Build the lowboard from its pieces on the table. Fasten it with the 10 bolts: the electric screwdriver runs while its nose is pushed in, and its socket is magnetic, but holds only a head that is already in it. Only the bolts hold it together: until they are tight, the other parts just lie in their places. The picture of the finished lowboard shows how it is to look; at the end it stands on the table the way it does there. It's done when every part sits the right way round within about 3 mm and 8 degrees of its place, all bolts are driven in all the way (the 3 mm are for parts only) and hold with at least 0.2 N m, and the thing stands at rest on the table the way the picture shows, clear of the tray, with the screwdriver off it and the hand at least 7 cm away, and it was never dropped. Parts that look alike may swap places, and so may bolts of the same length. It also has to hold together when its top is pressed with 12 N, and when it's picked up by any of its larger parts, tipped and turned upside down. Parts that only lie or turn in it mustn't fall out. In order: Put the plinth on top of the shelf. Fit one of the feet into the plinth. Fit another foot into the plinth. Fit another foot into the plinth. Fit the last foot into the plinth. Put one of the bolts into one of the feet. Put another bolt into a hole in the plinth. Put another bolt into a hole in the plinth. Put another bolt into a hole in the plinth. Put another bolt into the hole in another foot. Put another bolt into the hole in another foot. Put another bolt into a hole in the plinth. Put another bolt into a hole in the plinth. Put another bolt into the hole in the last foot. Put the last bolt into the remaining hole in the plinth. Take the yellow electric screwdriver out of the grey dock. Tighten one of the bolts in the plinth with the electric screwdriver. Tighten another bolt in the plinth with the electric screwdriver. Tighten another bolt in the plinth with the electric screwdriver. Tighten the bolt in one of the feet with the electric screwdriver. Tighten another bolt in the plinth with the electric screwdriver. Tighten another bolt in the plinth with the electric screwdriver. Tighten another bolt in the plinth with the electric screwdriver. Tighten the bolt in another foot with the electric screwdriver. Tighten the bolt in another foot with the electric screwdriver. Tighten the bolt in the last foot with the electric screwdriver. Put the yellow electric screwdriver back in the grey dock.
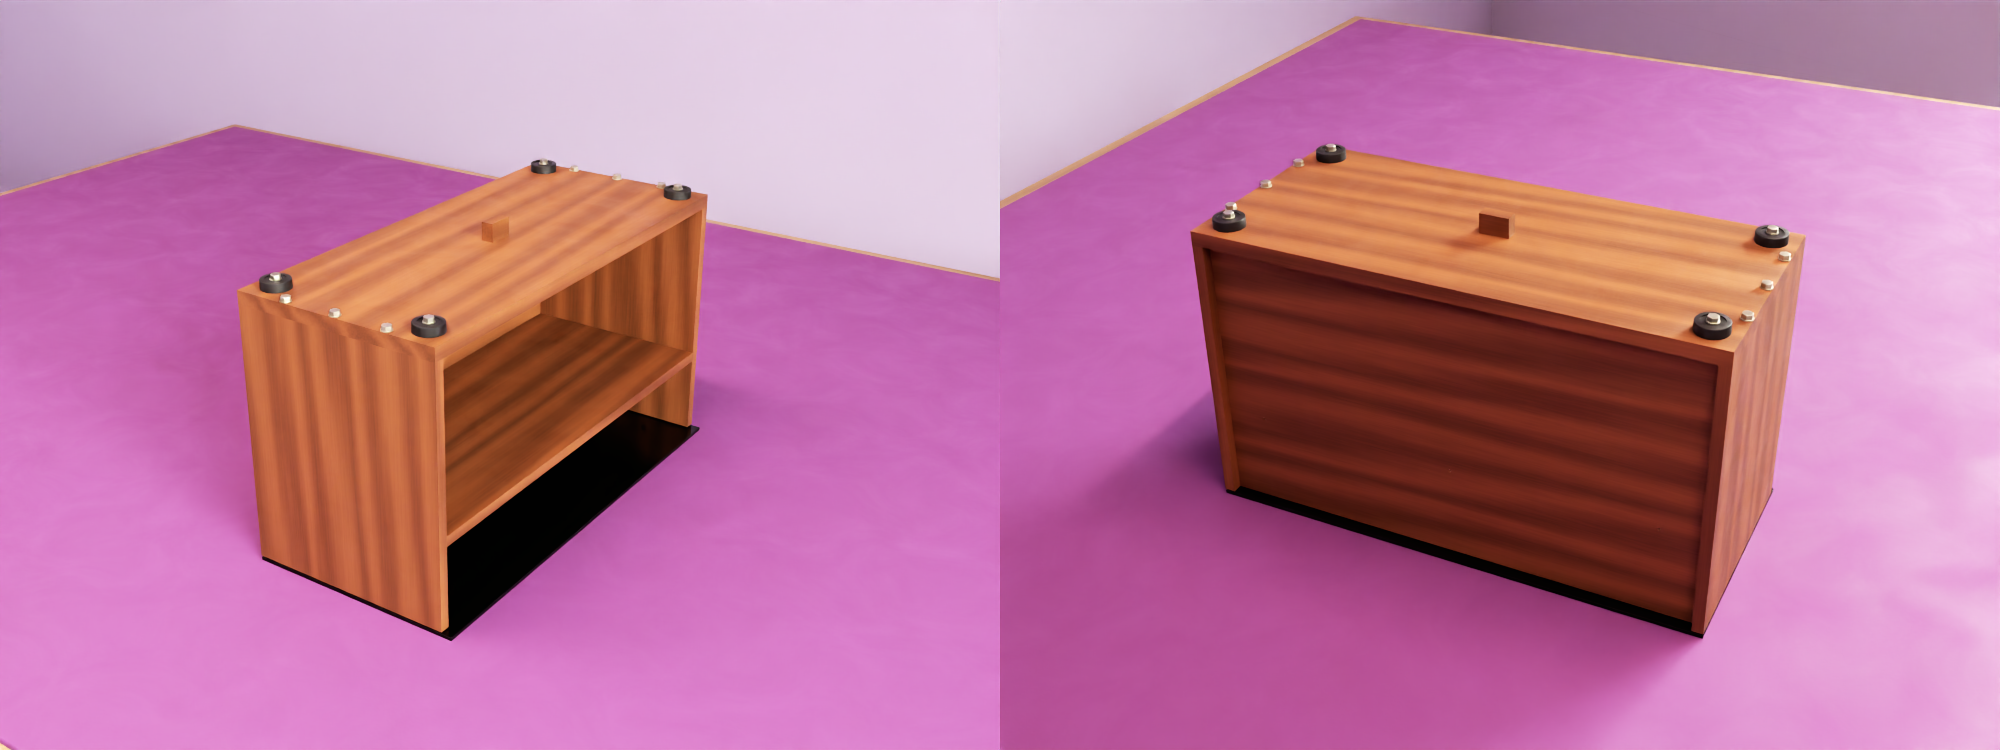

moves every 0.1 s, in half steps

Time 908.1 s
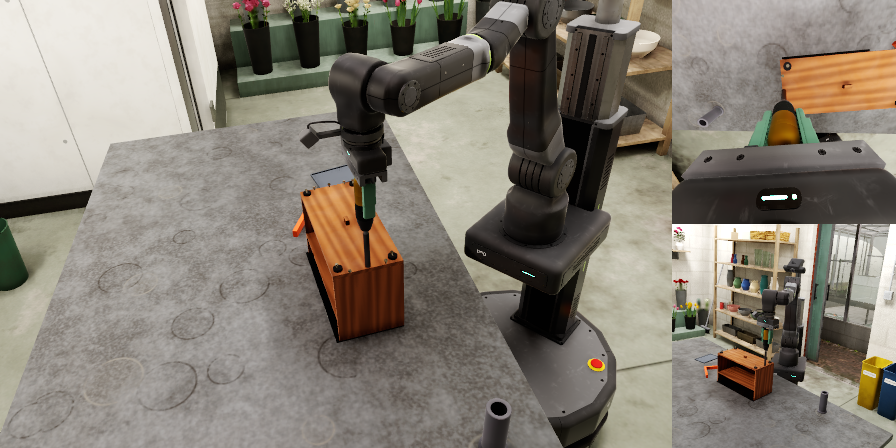C537 R503638451499600499474501596032e578571504

hold
hold
R500508503
R500508500
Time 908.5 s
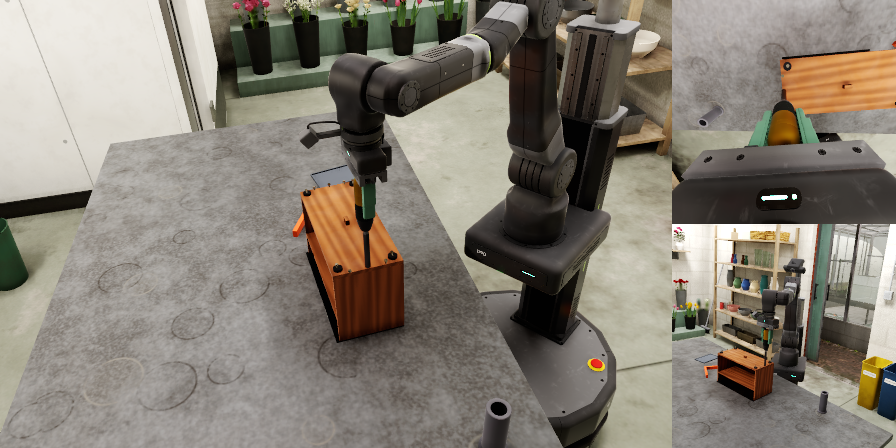C537 R503638451499600498474501596032e578571505

hold
hold
hold
R501508502
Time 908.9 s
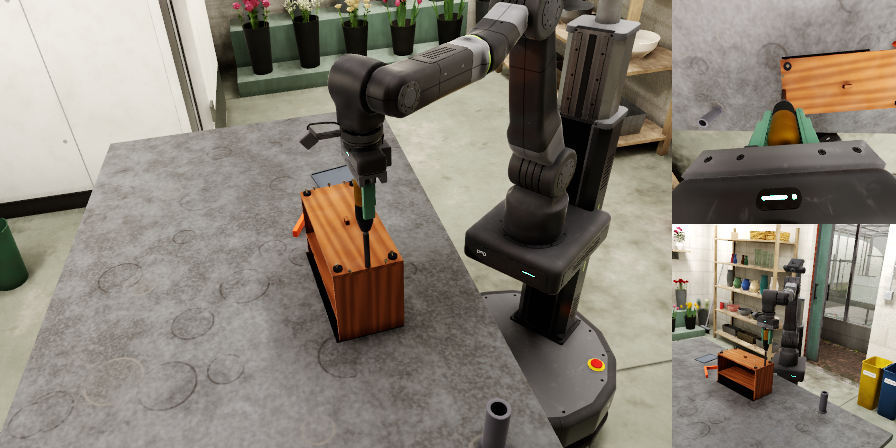C537 R503638451499600499474501597032e578571504

hold
hold
hold
R500506500
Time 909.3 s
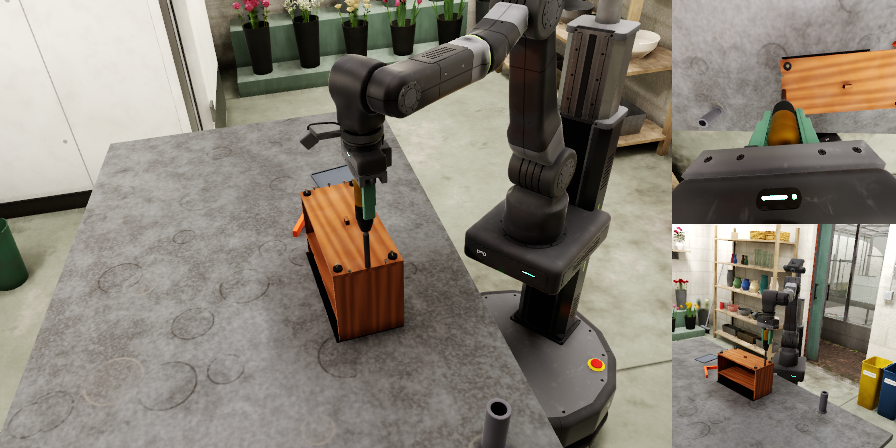C537 R503638451499600499474501596032e578571504

hold
hold
R500508500
hold
